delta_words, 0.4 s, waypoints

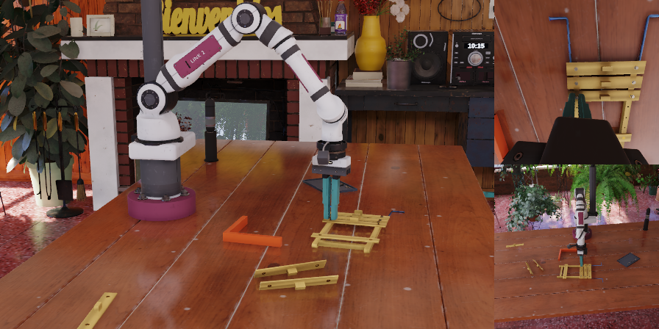R 188 486 1560, 0 100 0, 91 0 -43, 6. Camera 514, 0 23 97, 100 1 0

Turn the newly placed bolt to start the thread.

R down 1 cw 52 close 2
